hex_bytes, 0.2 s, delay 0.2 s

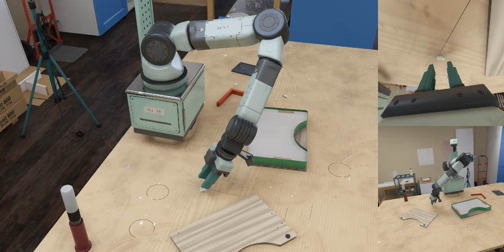R 8 944 1011, -49 87 1, 20 12 -97, 31. Camera 1749, -3 58 81, 100 5 0

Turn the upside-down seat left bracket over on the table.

8588038838057EF875AAF
